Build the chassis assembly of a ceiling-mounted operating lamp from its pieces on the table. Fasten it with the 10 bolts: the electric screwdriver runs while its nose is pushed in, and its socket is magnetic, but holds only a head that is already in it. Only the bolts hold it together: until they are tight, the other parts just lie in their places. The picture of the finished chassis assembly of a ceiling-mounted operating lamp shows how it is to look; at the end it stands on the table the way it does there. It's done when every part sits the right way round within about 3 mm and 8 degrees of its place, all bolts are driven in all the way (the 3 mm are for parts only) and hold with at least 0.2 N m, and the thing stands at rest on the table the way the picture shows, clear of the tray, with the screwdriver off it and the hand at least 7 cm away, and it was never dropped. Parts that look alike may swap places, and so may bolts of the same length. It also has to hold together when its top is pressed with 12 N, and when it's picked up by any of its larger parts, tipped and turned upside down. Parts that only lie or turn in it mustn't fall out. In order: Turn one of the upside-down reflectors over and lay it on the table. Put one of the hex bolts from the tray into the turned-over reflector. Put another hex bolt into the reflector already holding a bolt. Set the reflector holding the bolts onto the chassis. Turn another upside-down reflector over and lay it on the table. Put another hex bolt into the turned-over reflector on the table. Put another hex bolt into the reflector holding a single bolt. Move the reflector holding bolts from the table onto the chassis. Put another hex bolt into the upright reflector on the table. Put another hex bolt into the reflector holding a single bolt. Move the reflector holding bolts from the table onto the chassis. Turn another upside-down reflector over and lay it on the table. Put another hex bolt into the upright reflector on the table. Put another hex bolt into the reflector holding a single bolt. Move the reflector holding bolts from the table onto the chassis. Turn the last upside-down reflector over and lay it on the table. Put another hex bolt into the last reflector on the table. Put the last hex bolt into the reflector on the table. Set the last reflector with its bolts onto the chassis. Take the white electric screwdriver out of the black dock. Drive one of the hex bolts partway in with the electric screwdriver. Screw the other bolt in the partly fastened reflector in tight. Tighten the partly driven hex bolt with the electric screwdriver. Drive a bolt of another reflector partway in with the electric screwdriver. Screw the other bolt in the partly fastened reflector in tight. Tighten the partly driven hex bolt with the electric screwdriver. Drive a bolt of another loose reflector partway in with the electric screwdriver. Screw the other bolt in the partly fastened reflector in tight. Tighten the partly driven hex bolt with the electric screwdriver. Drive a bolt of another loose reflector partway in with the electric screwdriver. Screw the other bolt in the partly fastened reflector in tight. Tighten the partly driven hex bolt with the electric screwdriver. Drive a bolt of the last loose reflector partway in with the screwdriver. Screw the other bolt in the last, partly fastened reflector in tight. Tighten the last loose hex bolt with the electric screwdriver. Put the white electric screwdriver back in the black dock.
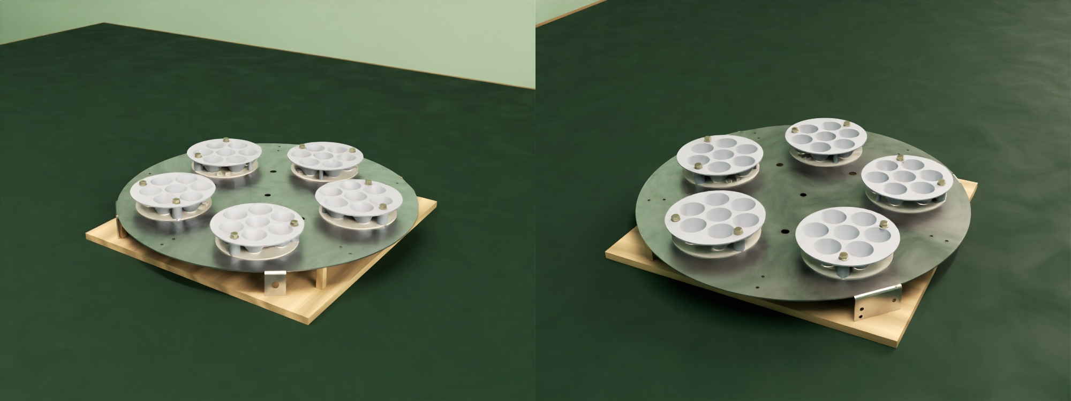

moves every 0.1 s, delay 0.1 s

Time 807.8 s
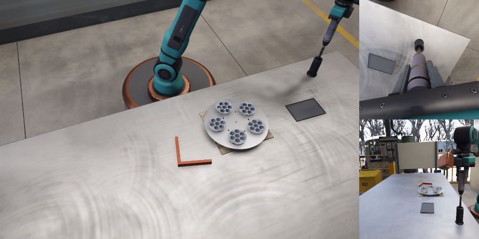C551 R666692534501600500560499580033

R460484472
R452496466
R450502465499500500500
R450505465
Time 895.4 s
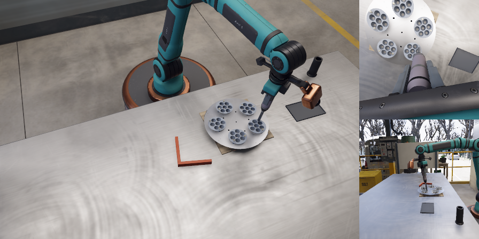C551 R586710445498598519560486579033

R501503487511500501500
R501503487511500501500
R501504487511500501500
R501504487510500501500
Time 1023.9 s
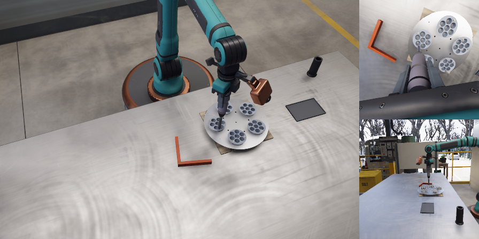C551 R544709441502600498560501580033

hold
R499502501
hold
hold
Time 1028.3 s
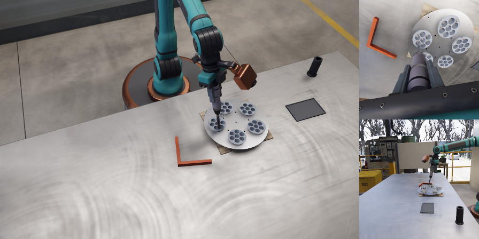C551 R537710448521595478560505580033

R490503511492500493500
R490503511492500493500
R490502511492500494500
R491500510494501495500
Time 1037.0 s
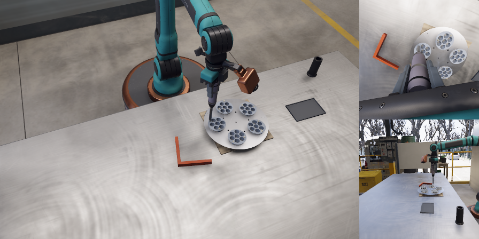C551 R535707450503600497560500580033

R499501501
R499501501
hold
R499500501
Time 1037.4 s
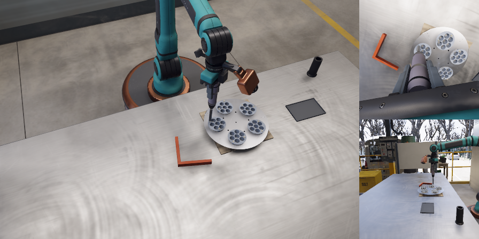C551 R535708450503600497560500580033

hold
hold
hold
hold
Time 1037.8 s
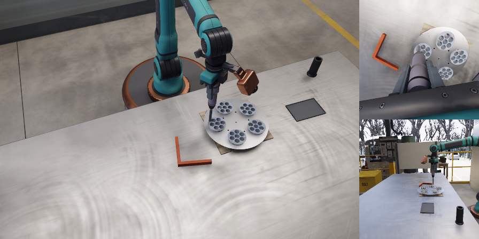C551 R535708450503600497560500580033

hold
hold
hold
hold
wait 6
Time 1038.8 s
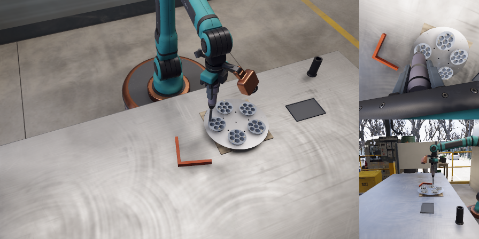C551 R535708450503600497560500580033

hold
hold
hold
hold
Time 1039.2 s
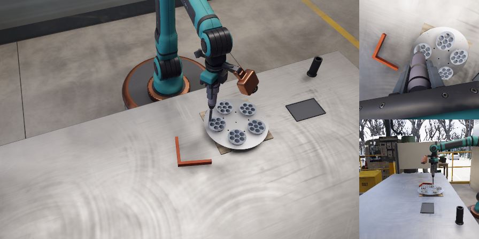C551 R535708450503600497560500580033

hold
hold
hold
hold
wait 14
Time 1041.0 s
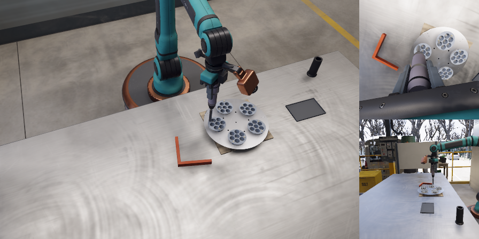C551 R535708450503600497560500580033

hold
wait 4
R500499501
R500500501
hold
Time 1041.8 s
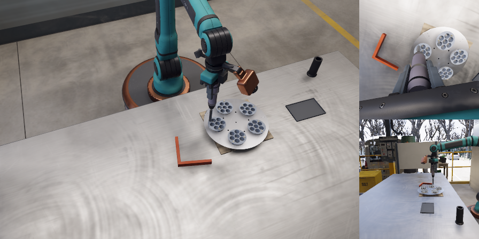C551 R535708450503600497560500580033

R500500501
R501500501
R502500501
R501500502
R500499503
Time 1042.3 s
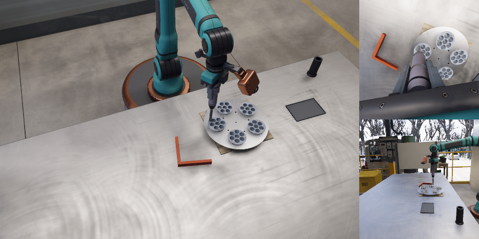C551 R535708450503600497560501580033

R498497504
R497497503
R496497501
R497497499
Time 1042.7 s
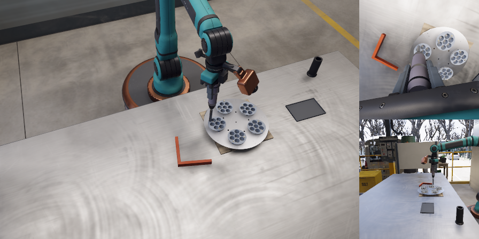C551 R535709451503600497560501580033

R498497498
R500497498
R501497499
R502498500
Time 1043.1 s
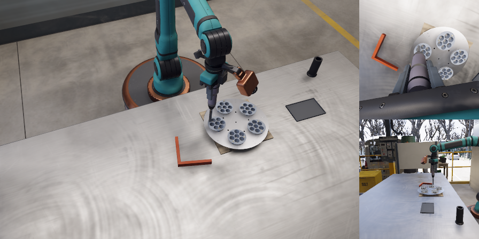C551 R535709450503600498560500580033

R502498501
R501498502
R499498502
R498499502
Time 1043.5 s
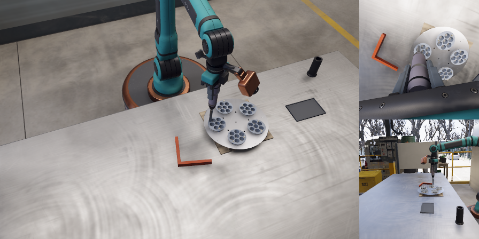C551 R535709450502600497560501580033

hold
R499500501
hold
hold
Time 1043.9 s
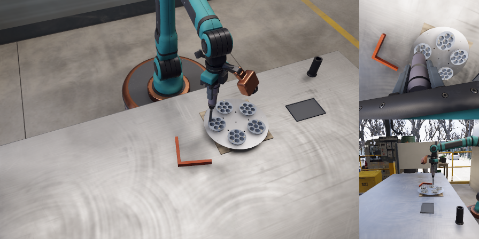C551 R535709450503600497560500580033

hold
R499501500
hold
R499502501
hold
R499502501
hold
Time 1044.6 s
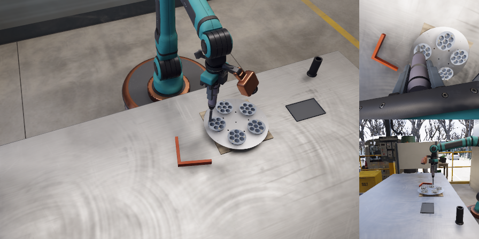C551 R535709450503600497560500580033

hold
R500502501
hold
hold
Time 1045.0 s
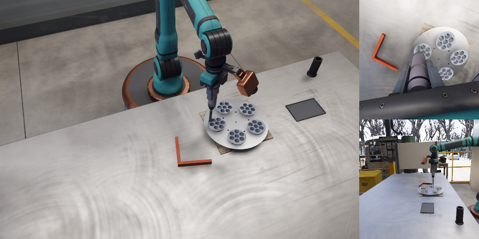C551 R535709450503600497560500580033

hold
hold
R500502501
hold
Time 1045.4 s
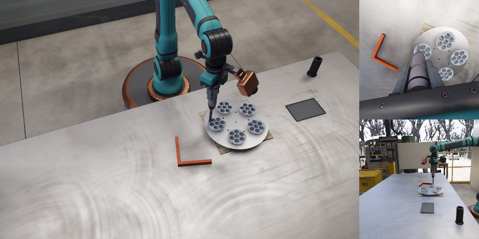C551 R535709450503600497560500580033

hold
hold
R499502501
hold
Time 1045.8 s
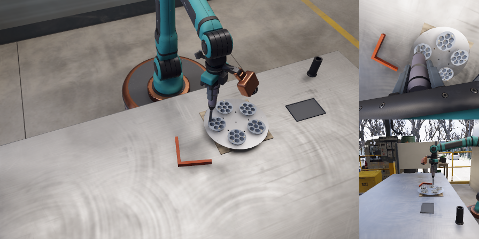C551 R535710450503600497560500580033

hold
hold
R500502501
hold
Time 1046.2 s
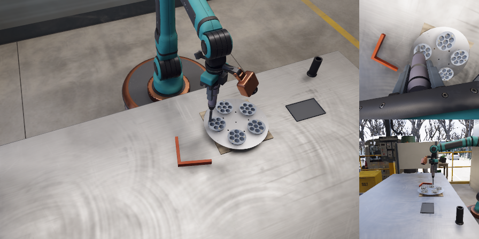C551 R535710450503600497560500580033

hold
hold
R499502501
hold
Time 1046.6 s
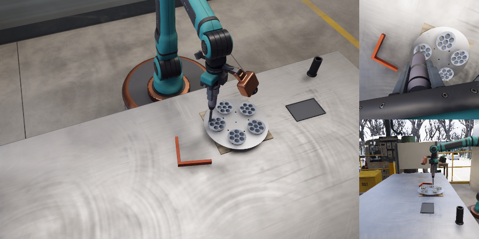C551 R535710450503600497560500580033

hold
hold
hold
hold
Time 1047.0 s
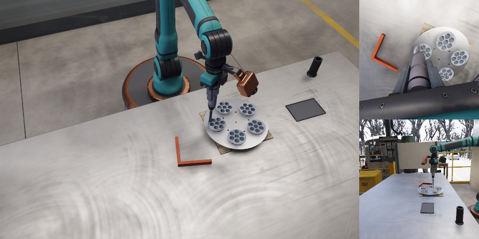C551 R535710450503600497560500580033

hold
hold
R500502501
hold
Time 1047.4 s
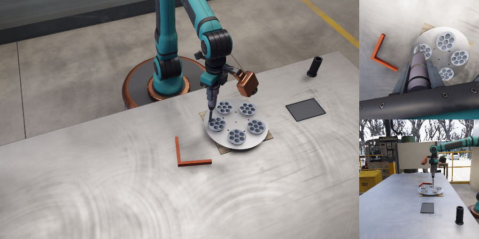C551 R535710450503600497560500580033

hold
hold
R499502501
hold
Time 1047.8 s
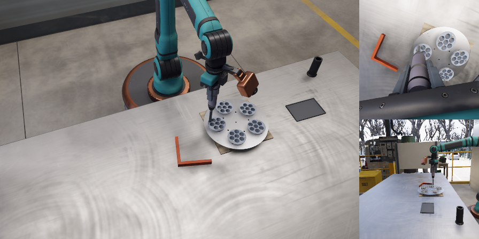C551 R535710450503600497560500580033

hold
hold
hold
hold
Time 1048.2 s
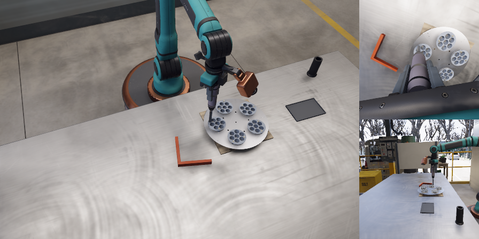C551 R535710450503600497560500580033

R500502501
hold
hold
hold
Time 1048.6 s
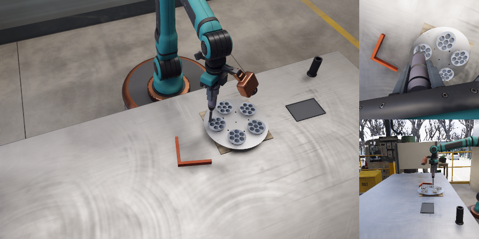C551 R535711450503600497560501580033

hold
hold
hold
hold
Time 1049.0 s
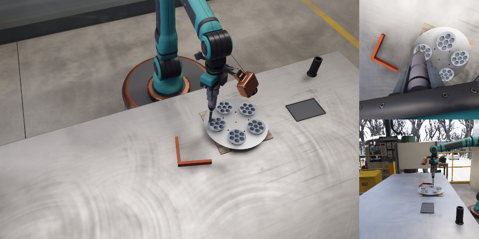C551 R535711450503600497559501581033

hold
hold
hold
hold
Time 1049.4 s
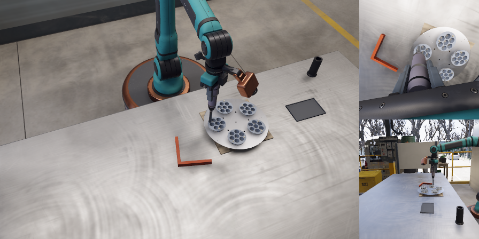C551 R535711450503600497560501580033

hold
hold
hold
hold
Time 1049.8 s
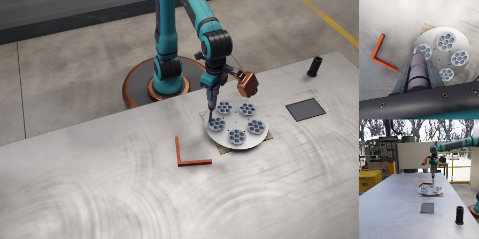C551 R535711450503600497560501580033

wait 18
R501501499501500500500
R503499497503500502500
R506499494505500505500
R508500492507500506500
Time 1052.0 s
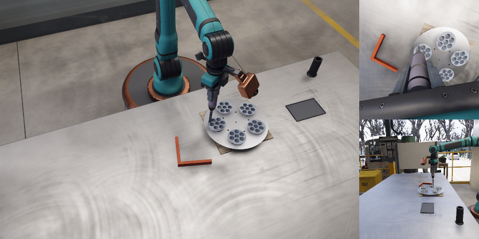C551 R536710449500600500560500580033

R509501490508500507500
R510501490508500507500
R510501490507500507500
R510502490507500507500
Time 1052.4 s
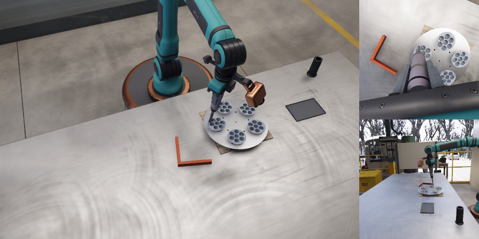C551 R539710446492599510560497580033

R510502490507500506500
R510503489507500507500
R509502490507500506500
R508502491506500505500
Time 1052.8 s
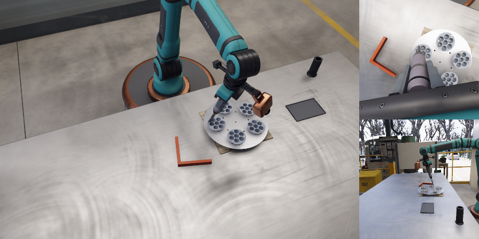C551 R543712442481596521560495579033

R507502491505500504500
R508501492505500504500
R507499493504499503500
R505496496502500502500
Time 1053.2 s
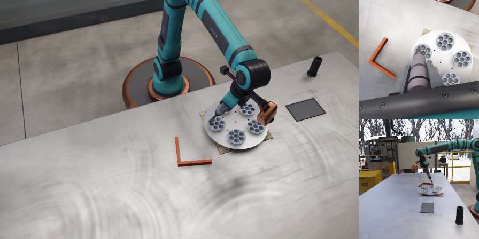C551 R546713438475593528561493579033

R502492498500500500500
R500488500499500499500
R499487500497500498500
R498486502495500496500
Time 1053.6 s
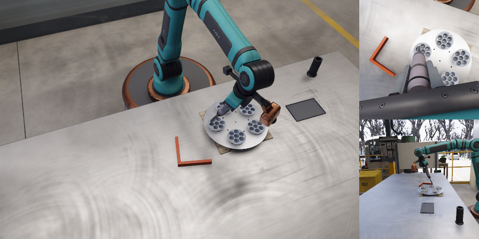C551 R547710438476593527561493579033

R496484503492500493500
R495481505490500491500
R495482506488500489500
R495485507487500488500
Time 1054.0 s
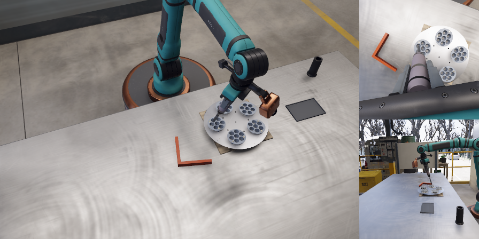C551 R545705439485598516560496580033

R495489506486500487500
R495493506487500488500
R495497505489500491500
R496504504493501494500
